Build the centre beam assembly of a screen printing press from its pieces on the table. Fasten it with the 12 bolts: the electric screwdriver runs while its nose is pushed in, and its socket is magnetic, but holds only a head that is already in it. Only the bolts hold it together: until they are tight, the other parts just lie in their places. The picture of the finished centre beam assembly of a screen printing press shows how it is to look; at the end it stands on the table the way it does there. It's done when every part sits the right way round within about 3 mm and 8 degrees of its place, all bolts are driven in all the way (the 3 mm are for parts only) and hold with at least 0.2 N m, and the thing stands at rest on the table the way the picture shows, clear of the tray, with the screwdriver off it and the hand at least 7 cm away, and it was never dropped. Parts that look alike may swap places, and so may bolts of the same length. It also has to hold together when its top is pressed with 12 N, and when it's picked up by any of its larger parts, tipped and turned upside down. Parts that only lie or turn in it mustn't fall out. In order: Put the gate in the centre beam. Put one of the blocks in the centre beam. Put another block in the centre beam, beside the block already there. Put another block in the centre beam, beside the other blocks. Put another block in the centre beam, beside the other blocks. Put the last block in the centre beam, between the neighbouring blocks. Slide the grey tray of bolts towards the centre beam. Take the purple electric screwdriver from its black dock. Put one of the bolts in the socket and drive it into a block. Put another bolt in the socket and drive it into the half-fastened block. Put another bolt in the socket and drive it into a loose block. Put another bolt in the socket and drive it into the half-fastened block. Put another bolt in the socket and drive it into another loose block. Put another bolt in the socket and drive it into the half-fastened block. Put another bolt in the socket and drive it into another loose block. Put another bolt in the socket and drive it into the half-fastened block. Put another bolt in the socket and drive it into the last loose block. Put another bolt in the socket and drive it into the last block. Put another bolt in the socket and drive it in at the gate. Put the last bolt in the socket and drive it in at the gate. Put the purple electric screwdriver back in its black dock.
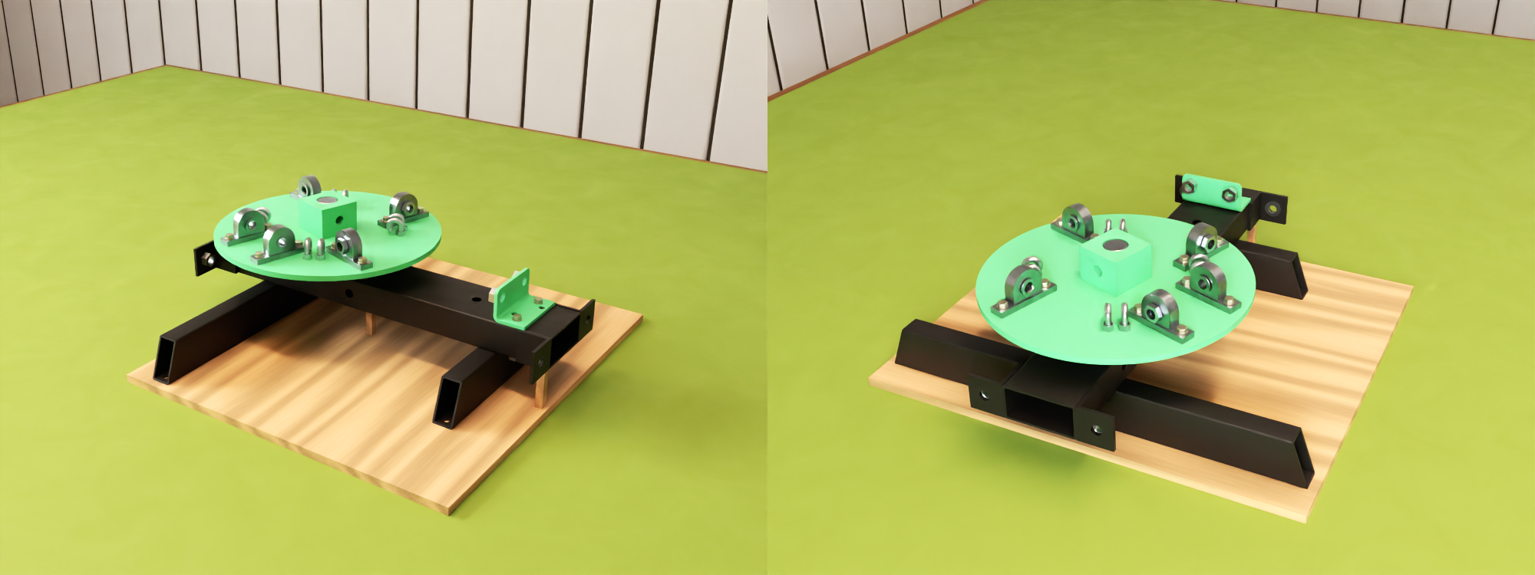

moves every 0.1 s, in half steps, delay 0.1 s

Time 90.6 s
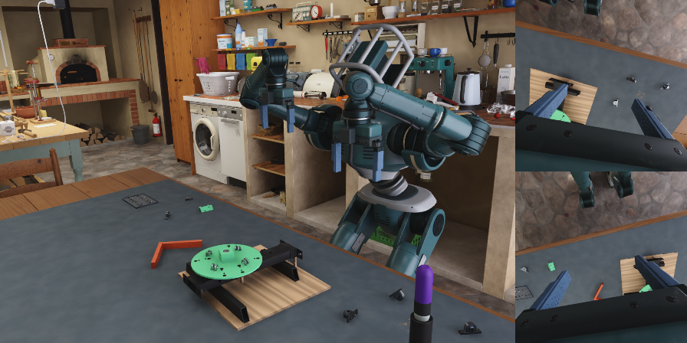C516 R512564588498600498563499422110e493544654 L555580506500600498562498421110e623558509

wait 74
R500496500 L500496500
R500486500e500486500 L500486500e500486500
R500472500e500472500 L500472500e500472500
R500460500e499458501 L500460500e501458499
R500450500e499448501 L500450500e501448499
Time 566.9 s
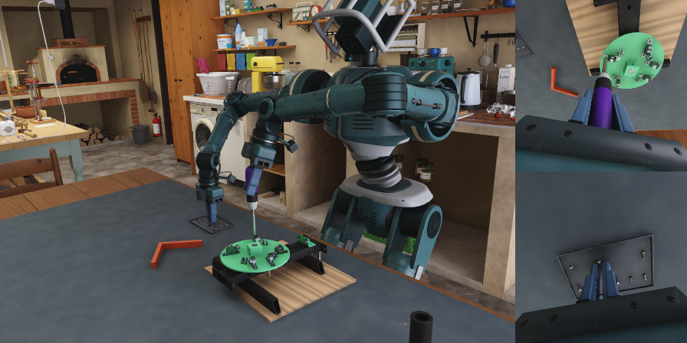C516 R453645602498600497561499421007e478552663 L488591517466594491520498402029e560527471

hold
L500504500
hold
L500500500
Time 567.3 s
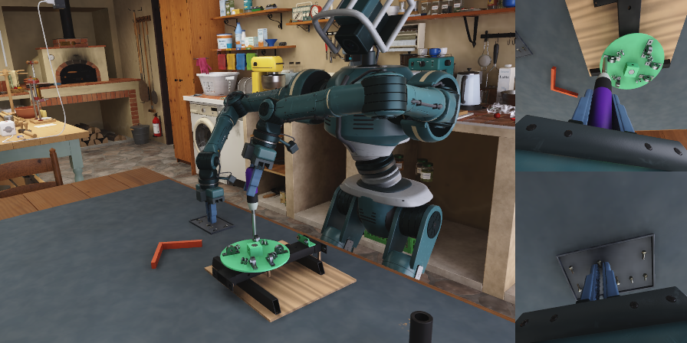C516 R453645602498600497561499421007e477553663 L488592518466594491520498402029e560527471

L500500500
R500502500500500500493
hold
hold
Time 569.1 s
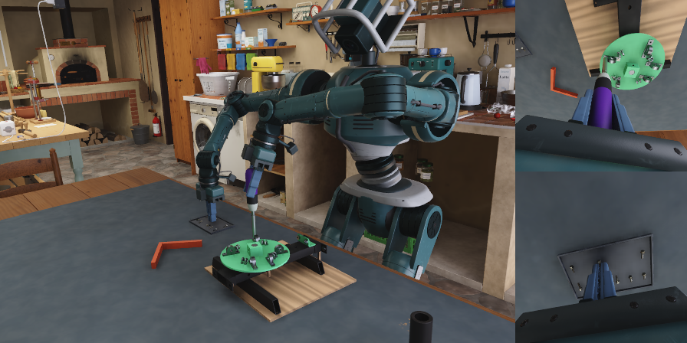C516 R454643601498600497561499420002e478552664 L488593517466594491520498402029e560528471

R532436465488526475500 L501508501
R542434451484534467500 L500512500
R548438438481538461500 L500514500
R553448430483540457500 L500516500
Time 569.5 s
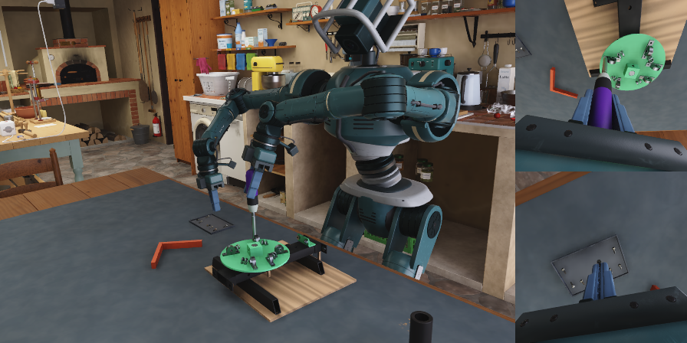C516 R459631595513598488544484412002e479549666 L488594518466594491520497402029e560528471

R557464422485538454500 L500518500
R559480418489538452500 L500518500
R561490415491536451500
R564492412492534449500 L500518500
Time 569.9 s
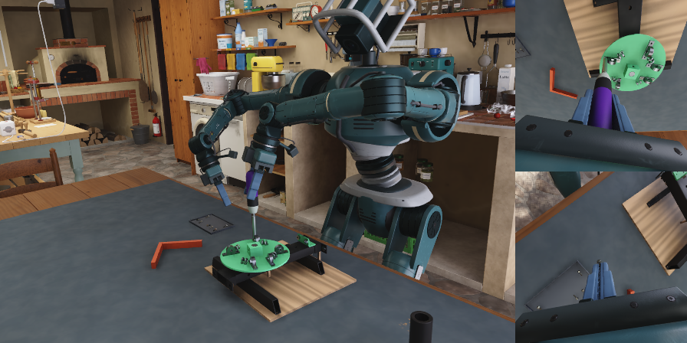C516 R470622579537588471510465407002e476551662 L488594518466594491520497402029e560528471

R566494414495532449500e478526458
R566494414496530448500
R566492414499528445500
R564494415500524446500
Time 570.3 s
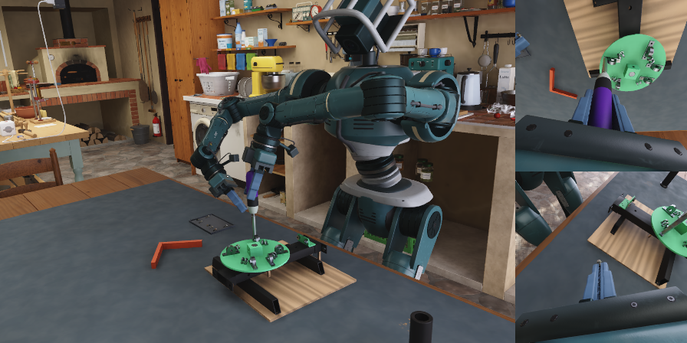C516 R484621561558569457474465410002e472557653 L488594518466594490520497402029e560528471

R563500417502522445500
R556506421503520443500
R552512428505516445500e502560442
R545516436504512452500
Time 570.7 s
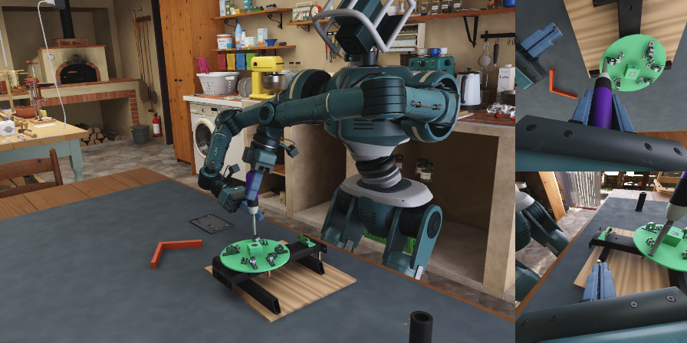C516 R496621544573542447449482416002e470569641 L488595518466594490520497402029e560529471

R532514453503508464500
R519510471503506479500
hold
R501500496500502497500
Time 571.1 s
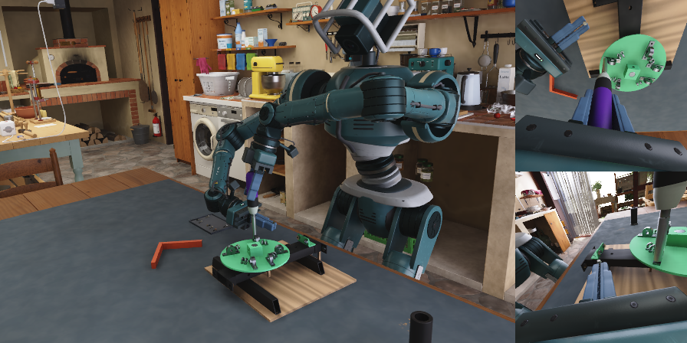C516 R504625534579523443441499419002e471578632 L488595518466594490520497402029e560529471

hold
hold
hold
hold
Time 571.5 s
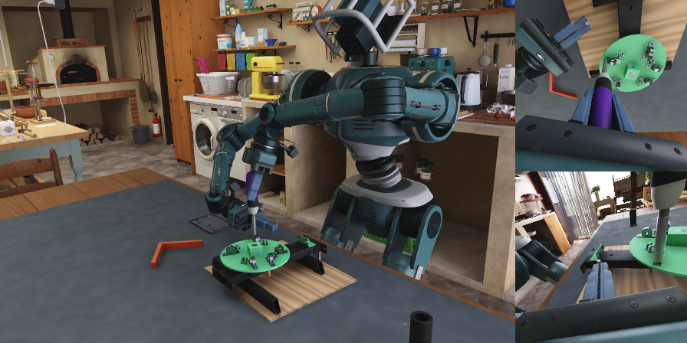C516 R504624533578522442440500420002e472579632 L488595518466594490520497402029e560529471

hold
hold
hold
hold
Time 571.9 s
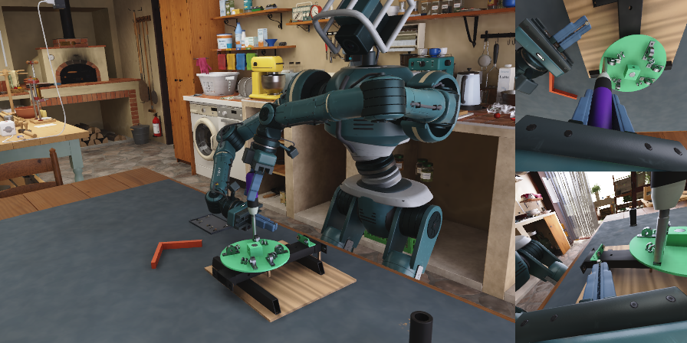C516 R504624534578522442440500420002e472579632 L488595518466594490520497402029e560529471

hold
hold
hold
hold
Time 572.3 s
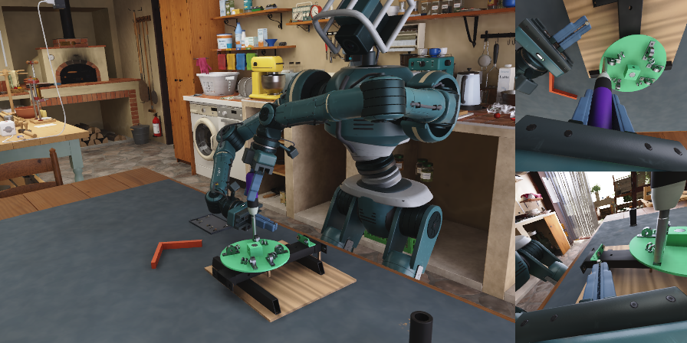C516 R504624534578522442441500420002e472579632 L488595518466594491520497402029e560529471

hold
hold
hold
hold
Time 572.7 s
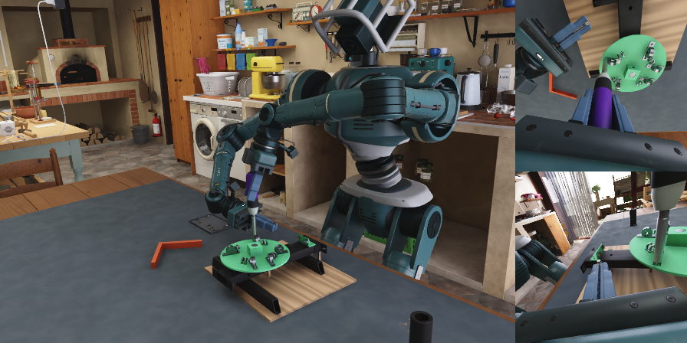C516 R504624534578522442440500420002e472579632 L488595518466594490520497402029e560529471

L500508500
L499504501
L499498501
L499490501
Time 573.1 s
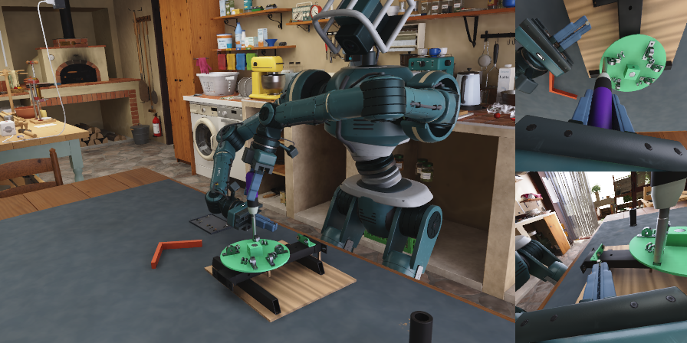C516 R504625534578522442441500420002e472579632 L488595518466594490520497402029e560529471

L500480500
L500470500
L500470500
L500482500
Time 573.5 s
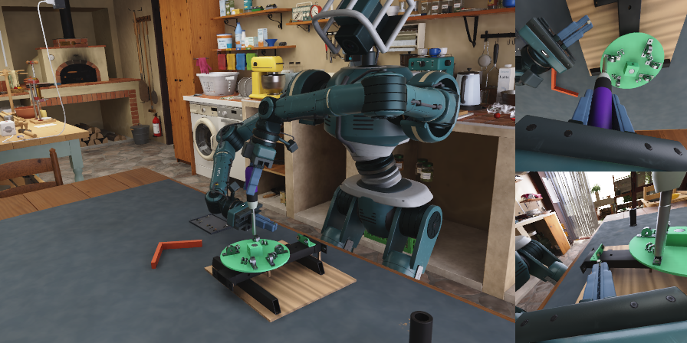C516 R504624534578522442441500420002e472579632 L488590518466594491520498402029e560527471

L500490500
hold
hold
hold
L500500500
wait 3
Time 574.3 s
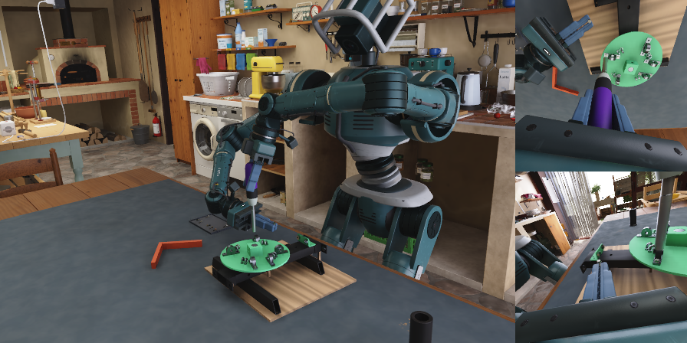C516 R504625533578522442441500420002e472579632 L488589518466594491520498402029e560526471

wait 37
L501492501
L504486504500502500500
L512480511500504500500
L519476520500506500500
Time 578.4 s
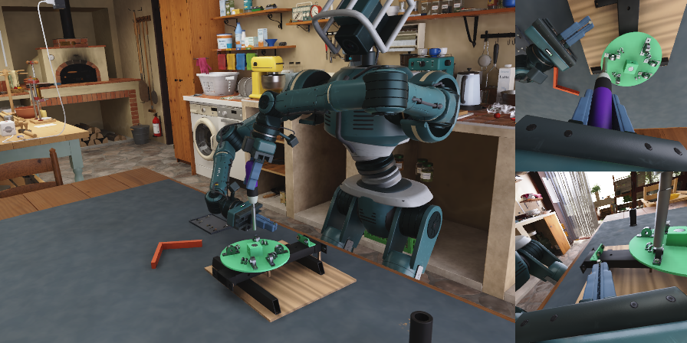C516 R504625533578522442441500420002e472579632 L489587518466594491519498402029e561525471

L530474533500510500500e506476503
L539478544500514500500
L545488549500516500500
L545502549500514500500
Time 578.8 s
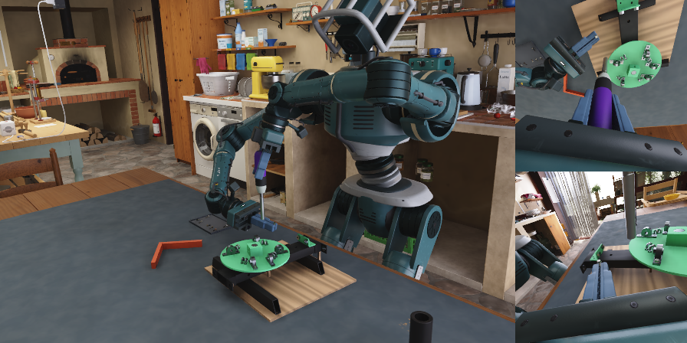C516 R504625534578522442441500420002e472579632 L495583526465593494511497401029e562521471

L534510542500512500500
L524512533501508499500
L515512519501506499500
L508510510
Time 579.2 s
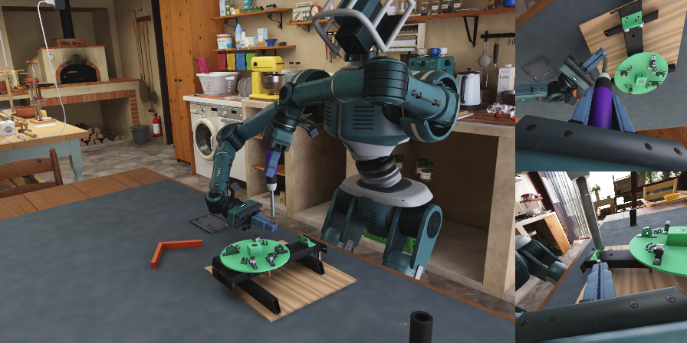C516 R504625534578522442441500420002e472579632 L502585534465594497503498400029e561521472

L503506503
hold
hold
hold
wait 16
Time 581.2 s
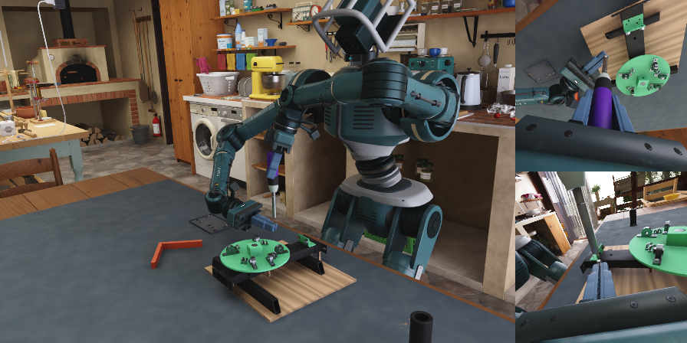C516 R504625533578522442441500420002e472579632 L502586534465594497502498400029e560522472

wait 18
L500500500
L500506500
L500512500
L500514500
L500514500
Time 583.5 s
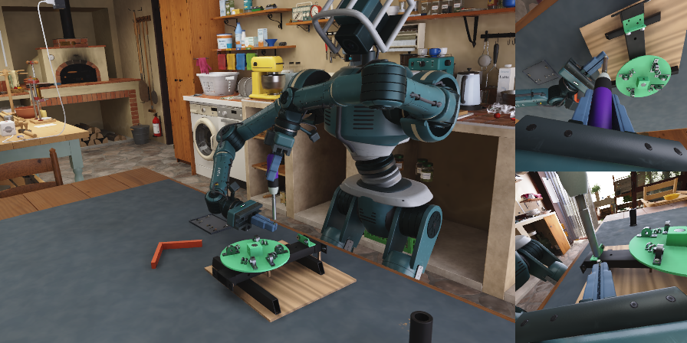C516 R504625533578522442441500420002e472579632 L502588534465594497502498400029e560522472

L500510500
hold
hold
L501500501
L501502501
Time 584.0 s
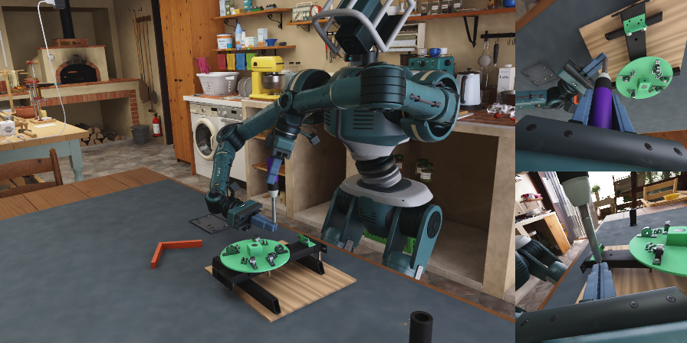C516 R504625533578522442441500420002e472579632 L502590534465594497502498400029e560524472

L501504501
hold
L500502500
hold
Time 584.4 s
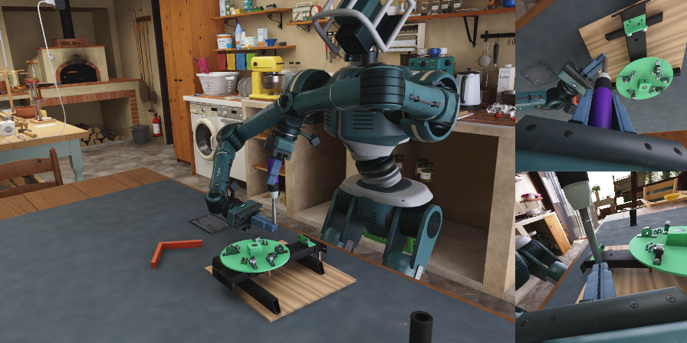C516 R504625534578522442441500420002e472579632 L502590534465594497502498400029e559524472

hold
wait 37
R500500500500500500515
hold
hold
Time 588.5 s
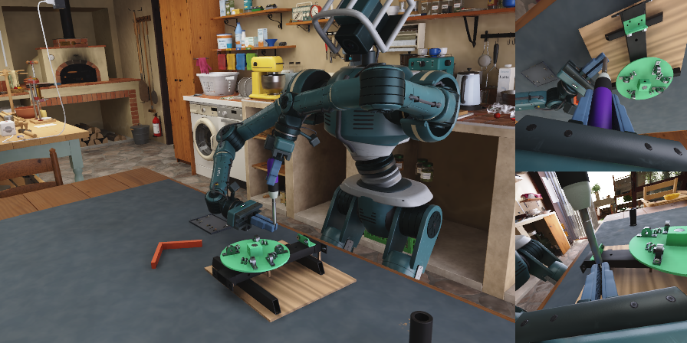C516 R504625533578522442441500420010e472579632 L502590534465594497502498400029e559524472

hold
hold
R497500503 L500494500
R495498506500500500492 L500490500
R486496512503500500500 L494482495
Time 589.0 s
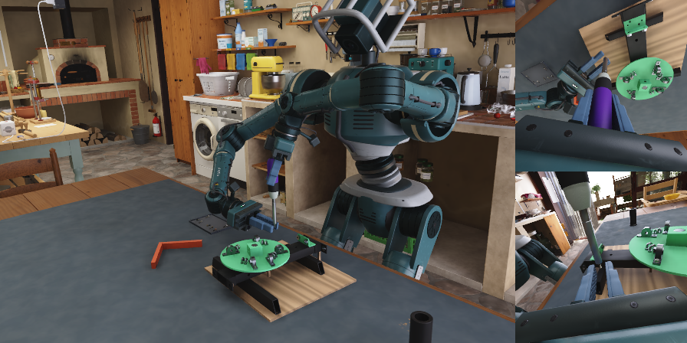C516 R504625534578522442441500420017e472579632 L502590534465594497502498400029e559524472

R477494519508500500500 L488476486
R466492528518504501500 L476472467
R458490537528508502500 L462472449
R455490546544512502500 L447480433
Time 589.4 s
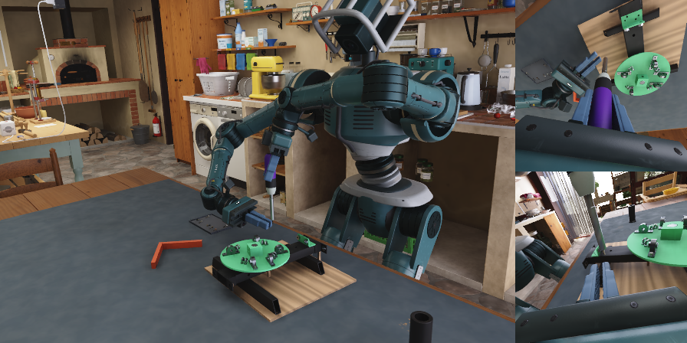C516 R499624538578526443440505420007e471575635 L500586531465594497502498400029e561523471

R456492552555516502500 L438490422
R454494556560520503500 L435498414
R456498557560522503500e495436536 L440500415
R452502562560528506500 L447506427e500512497
